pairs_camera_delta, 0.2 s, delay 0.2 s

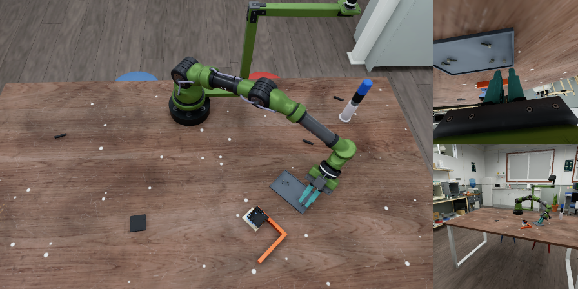R 304 192 1022, -44 80 41, 75 58 -32, 14. Camera 1013, 2 -51 -86

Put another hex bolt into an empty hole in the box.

position x=+3 y=+7 z=+17 rotation rx=-7.6 ry=-6.0 rz=+3.4
